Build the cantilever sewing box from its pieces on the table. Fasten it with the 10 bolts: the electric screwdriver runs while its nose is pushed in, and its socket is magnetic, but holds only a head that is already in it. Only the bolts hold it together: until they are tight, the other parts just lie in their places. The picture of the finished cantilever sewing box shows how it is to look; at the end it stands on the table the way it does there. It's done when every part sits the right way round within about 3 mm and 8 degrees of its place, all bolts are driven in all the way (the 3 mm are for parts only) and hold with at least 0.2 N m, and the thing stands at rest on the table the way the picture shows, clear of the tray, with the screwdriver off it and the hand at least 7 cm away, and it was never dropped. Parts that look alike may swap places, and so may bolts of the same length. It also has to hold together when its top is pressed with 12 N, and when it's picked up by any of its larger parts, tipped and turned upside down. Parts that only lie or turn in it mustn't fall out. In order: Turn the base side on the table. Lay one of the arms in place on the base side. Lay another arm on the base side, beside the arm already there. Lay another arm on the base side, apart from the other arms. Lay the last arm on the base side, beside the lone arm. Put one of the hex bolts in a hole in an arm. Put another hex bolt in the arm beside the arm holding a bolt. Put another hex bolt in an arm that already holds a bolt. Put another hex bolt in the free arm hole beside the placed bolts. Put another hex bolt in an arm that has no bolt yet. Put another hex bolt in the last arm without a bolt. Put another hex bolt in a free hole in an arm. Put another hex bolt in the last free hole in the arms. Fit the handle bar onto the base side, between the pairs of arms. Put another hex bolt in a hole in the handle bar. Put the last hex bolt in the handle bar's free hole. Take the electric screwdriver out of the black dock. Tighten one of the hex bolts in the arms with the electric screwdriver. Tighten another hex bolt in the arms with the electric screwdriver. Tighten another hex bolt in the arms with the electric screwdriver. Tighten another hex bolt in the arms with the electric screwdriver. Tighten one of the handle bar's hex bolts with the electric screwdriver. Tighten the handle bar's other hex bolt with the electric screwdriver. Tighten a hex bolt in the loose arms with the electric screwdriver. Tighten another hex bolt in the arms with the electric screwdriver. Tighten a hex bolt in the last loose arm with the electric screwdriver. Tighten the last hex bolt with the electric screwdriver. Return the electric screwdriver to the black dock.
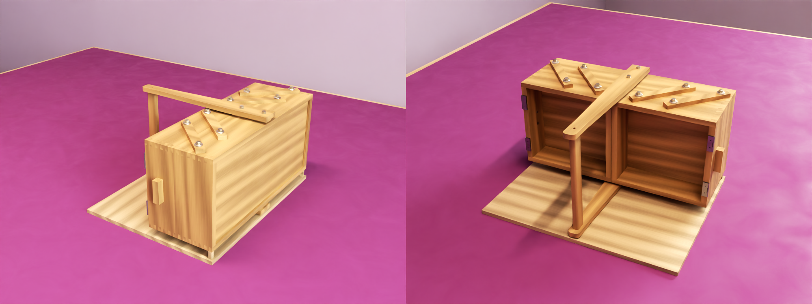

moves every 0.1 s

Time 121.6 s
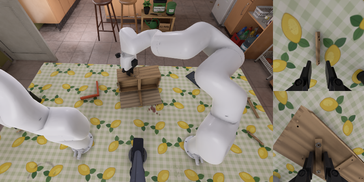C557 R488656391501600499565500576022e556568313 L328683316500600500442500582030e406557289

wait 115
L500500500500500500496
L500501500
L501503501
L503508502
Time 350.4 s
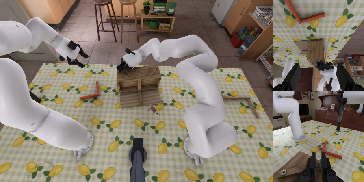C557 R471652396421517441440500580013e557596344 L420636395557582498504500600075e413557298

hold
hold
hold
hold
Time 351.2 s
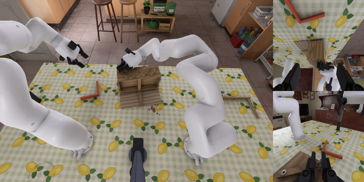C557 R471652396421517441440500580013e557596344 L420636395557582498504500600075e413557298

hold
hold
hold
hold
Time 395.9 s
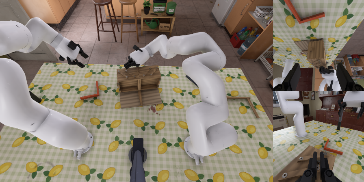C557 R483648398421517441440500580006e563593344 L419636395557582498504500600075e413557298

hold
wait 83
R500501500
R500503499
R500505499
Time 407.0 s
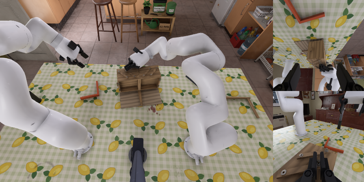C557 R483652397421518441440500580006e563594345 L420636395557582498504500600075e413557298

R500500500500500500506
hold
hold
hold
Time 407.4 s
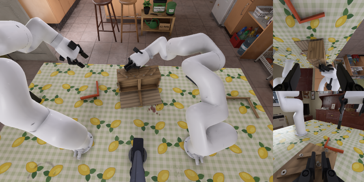C557 R483652397421518441440500580012e563594345 L420636395557582498504500600075e413557298

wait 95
R501498501
R504493501499501499500
R511484503497501495500
R519478504494502490503
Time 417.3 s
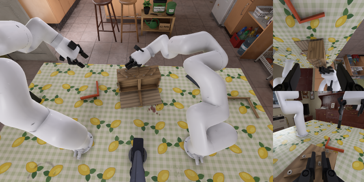C557 R486647398421519441441505581012e564592344 L419636395557582498504500600075e413557298

R530478504490505482503
R539482503485507475503
R546489504482510471495e506479485
R548498503481511470500
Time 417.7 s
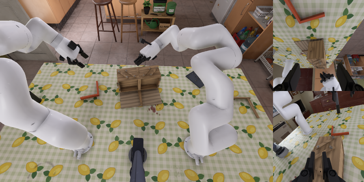C557 R503642399424535445460542581015e567583338 L419636395557582498504500600075e413557298

R550501502482513469500
R549502502483514469500
R549501503483517470500
R548499502483518471500
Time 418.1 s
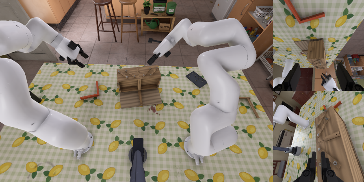C557 R521642400430551449496568573011e570577333 L420636395557582498504500600075e413557298

R550499503484520471500
R549502502485521471500
R550504503486523471500
R549506503488523473500e499492490
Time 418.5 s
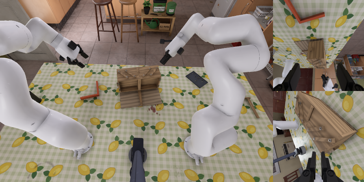C557 R542642401440567457547573550011e573572328 L420636395557582498504500600075e413557298

R549509503489525474500
R549510503489527474500
R548513504490528475500
R546516503492529476500
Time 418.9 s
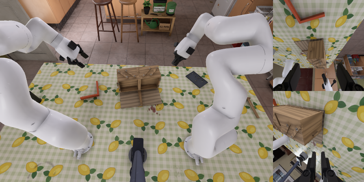C557 R565648403454582466586551508011e573569324 L420636395557582498504500600075e413557298

R546521502493530477500
R547523501494531477500
R546525500495532478500e494497494
R544524502498533480500
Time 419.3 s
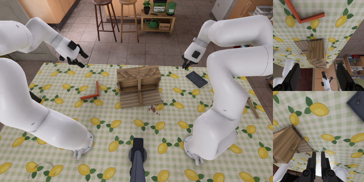C557 R584657403469592477590521463011e572568321 L419636395557582498504500600075e413557298

R544524503499533481500
R545525503500534482500
R542525503501534483500
R542528502503534484500e487506505
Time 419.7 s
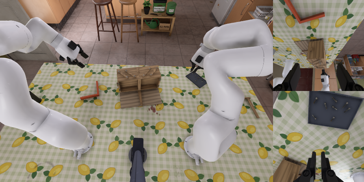C557 R600666404482597487569503428011e570568321 L419636395557582498504500600075e413557298

R540531502504534485500
R535533501505532487500
R527531501505526490500
R519526501504518493500
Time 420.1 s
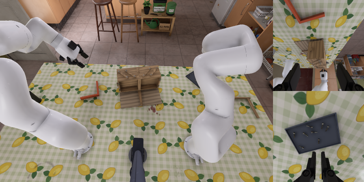C557 R615678405496600497531499405011e565572326 L420636395557582498504500600075e413557298

R509518501503510496500
R503509501
R500503502501501499500
hold
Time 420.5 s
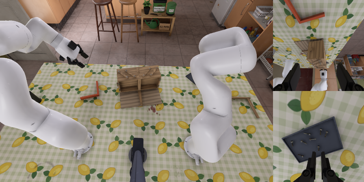C557 R617683405500600500522500402011e563574328 L420636395557582498504500600075e413557298

hold
hold
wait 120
R501501500
R501505500
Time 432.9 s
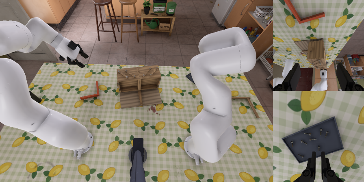C557 R618683405500600500522500402011e563575328 L420636395557582498504500600075e413557298

R502510500500499500500
R501514500
R502515500
R501514500
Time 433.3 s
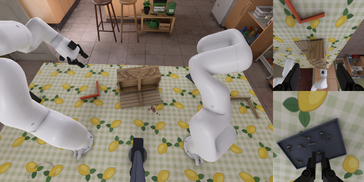C557 R618689405500600500523500403011e563577330 L420636395557582498504500600075e413557298

R501511500
R501507501
R501506501500499500500
R501506500
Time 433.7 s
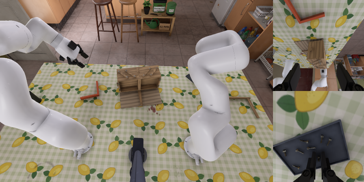C557 R619693406500600500523500403011e564578332 L420636395557582498504500600075e413557298

R501504500
R500504500
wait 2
R500502500
R500502500500500500495
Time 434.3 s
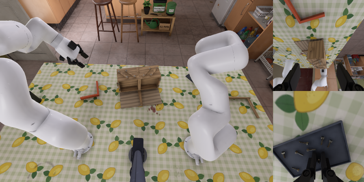C557 R619694406500600500523500403011e564579333 L420636395557582498504500600075e413557298

R500502500500500500495
R500502500500500500495
R500502499500500500492
R500499499
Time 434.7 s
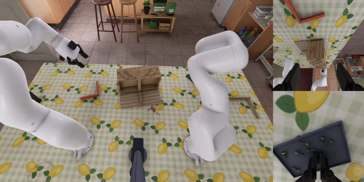C557 R619694406500600500523500403007e564579333 L420636395557582498504500600075e413557298

hold
R500502500
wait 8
R500501500
R500500501
R499497500
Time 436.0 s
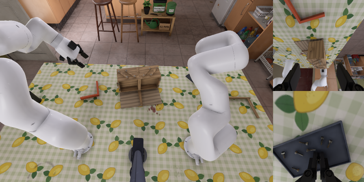C557 R619694406500600500523500403006e564579333 L420636395557582498504500600075e413557298

R497495500
R495495499
R494500498
R496502498
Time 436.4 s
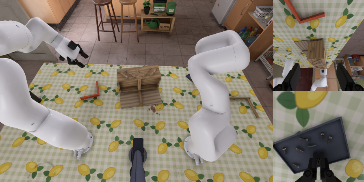C557 R617692405500600500523500403006e563578332 L420636395557582498504500600075e413557298

R497503499
hold
R499502500
R501501500
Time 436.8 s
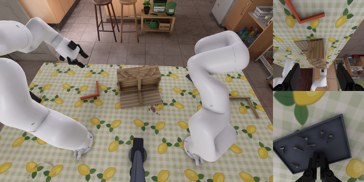C557 R616693405500600500523500403006e563578332 L420636395557582498504500600075e413557298

R501501500500500500514
R501500500500500500505
hold
hold
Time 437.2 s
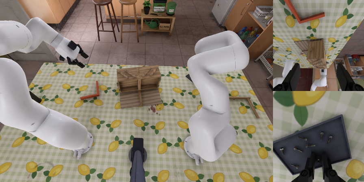C557 R616693405500600500523500403020e563578332 L420636395557582498504500600075e413557298

hold
hold
hold
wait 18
R501499500500499500500
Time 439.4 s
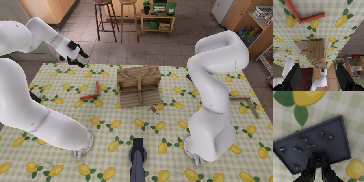C557 R617693405500600500523500403011e563578332 L419636395557582498504500600075e413557298

R502499500
R503499501500499500500
R504500501500499500500
R503501501500499500500
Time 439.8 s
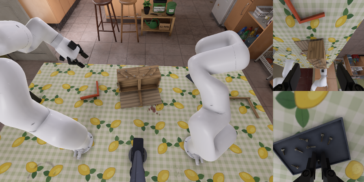C557 R617693405500600500525500403011e564578332 L420636395557582498504500600075e413557298

R503502500
R501502501
hold
hold
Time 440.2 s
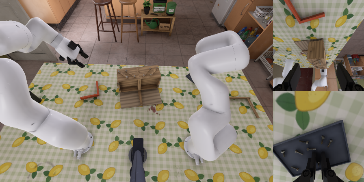C557 R618694405500600500525500403011e564579333 L420636395557582498504500600075e413557298

R500501500500500500494
R500501500500500500494
R500501500500500500494
hold
hold
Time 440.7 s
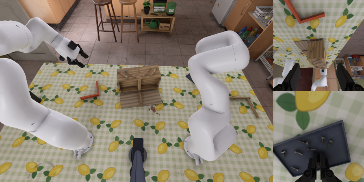C557 R618694406500600500525500403007e564579333 L420636395557582498504500600075e413557298

hold
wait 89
R500500500
R500497500
R499490501500498501500e498497496
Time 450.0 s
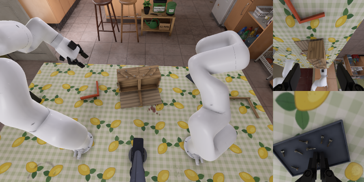C557 R618693405500600500525500403006e564579333 L419636395557582498504500600075e413557298

R497478504501496502500
R492466506502491504500
R487457508504485507500
R484454509505481510500
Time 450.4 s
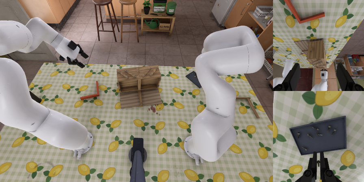C557 R615681407494600503538505407006e566572326 L420636395557582498504500600075e413557298

R484452511506479511500
R483452512508478511500
R477453513509477511500
R473454511510477510500
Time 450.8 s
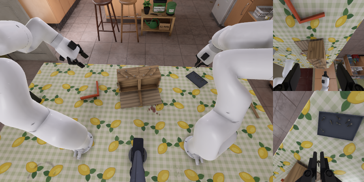C557 R606659413475596510565524428006e575565318 L420636395557582498504500600075e413557298

R469458508511477509500
R465464505512478509500
R459471503513478510500
R453482499513479509500
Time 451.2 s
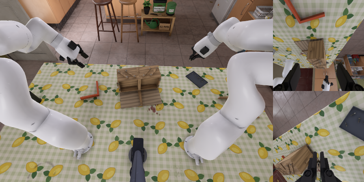C557 R593646415461591515578541454006e579561309 L420636395557582498504500600075e413557298

R448488494514479509500
R446493491516480508500
R447497490516481508500
R445498489518481508500
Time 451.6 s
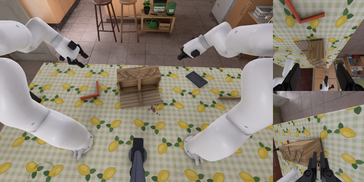C557 R571642412446581521581557489006e583558301 L420636395557582498504500600075e413557298

R445499489518482507500
R448498490519483507500
R447497491520484507500
R447499491521485507500
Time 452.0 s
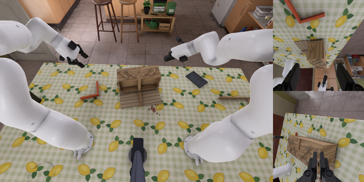C557 R545641407430567526572563530006e584557295 L420636395557582498504500600075e413557298

R449501491521485506500
R449502489522486505500
R447500486523487506500
R447499482523488506500
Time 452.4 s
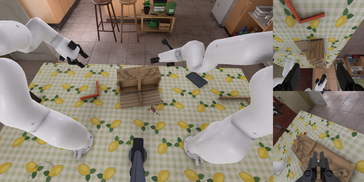C557 R523641402420552530557553563006e582557294 L420636395557582498504500600075e413557298

R452499481524489505500
R454498478524490505500
R454499475525490505500
R456500474525492505500
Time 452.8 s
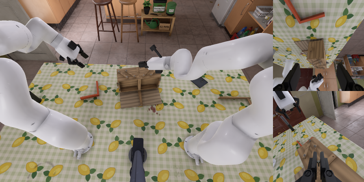C557 R506641394413537532545534583006e581557294 L419636395557582498504500600075e413557298

R456504473525493504500
R460509475523494503500
R467511481519496503500
R475514487515497503500
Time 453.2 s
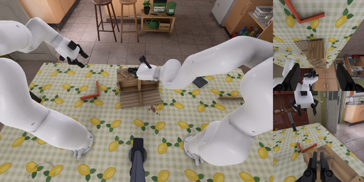C557 R488645383408520534536505593006e576558296 L420636395557582498504500600075e413557298

R483512494509499502500
R491510499504500501500
R495505499
R499503500e494501500
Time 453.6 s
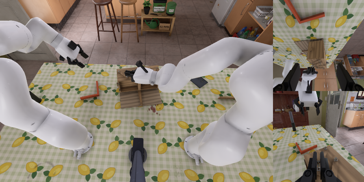C557 R485648382408517534535500594006e571559299 L419636395557582498504500600075e413557298

hold
hold
hold
R500500500
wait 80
